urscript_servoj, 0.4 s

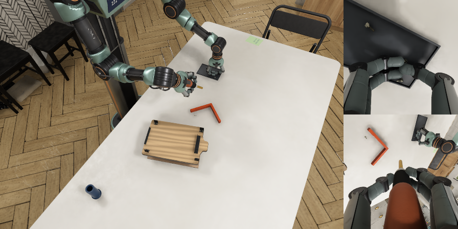R joints 12 3 99 44 -95 -92, 517 -102 294, 18 65 -74, -27 76 60, 18, tips 0 -18 145, 12 16 146, -12 18 146. L joints 21 4 43 4 -64 -157, 487 274 1, 0 0 -100, 90 43 1, 0, tips 0 6 128, 12 -3 130, -12 -3 129. Torso joints 900. Base. Camera 828 -720 1088, -32 45 -83, 86 52 -5
servoj([0.2105, 0.0530, 1.7319, 0.7635, -1.6583, -1.6033]) # right
rq_move(218) # right
set_thumb([0.000, -0.018, 0.145]) # right
set_index([0.012, 0.016, 0.146]) # right
set_middle([-0.012, 0.018, 0.146]) # right
servoj([0.3662, 0.0625, 0.7540, 0.0629, -1.1144, -2.7421]) # left
rq_move(255) # left
set_thumb([0.000, 0.006, 0.128]) # left
set_index([0.012, -0.003, 0.130]) # left
set_middle([-0.012, -0.003, 0.129]) # left
set_torso([0.900])
set_base([0.000, 0.000, 0.0000])

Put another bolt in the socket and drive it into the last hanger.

servoj([0.2101, 0.0534, 1.7351, 0.7633, -1.6603, -1.6015]) # right
rq_move(248) # right
set_thumb([0.000, 0.013, 0.129]) # right
set_index([0.012, -0.005, 0.136]) # right
set_middle([-0.012, -0.010, 0.132]) # right
servoj([0.3423, 0.0644, 0.8206, 0.0641, -1.1565, -2.7390]) # left
set_thumb([0.000, 0.004, 0.127]) # left
set_index([0.012, -0.002, 0.130]) # left
set_middle([-0.012, -0.002, 0.129]) # left
set_base([0.000, 0.000, 0.0001])
